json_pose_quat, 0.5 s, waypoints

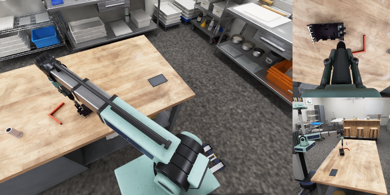R 688 343 238, 0 1 -100, -36 93 1, 29. Base. Camera 20 138 899, 52 -25 -82, -44 -90 0
{"arm": {"position": [0.688, 0.343, 0.238], "rotation": [0.001, -0.185, 0.983, 0.003], "gripper": 0.029}, "base": [0.000, 0.000, 0.000]}

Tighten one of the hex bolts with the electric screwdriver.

{"arm": {"position": [0.690, 0.348, 0.237], "rotation": [0.003, -0.185, 0.983, -0.002], "gripper": 0.000}}
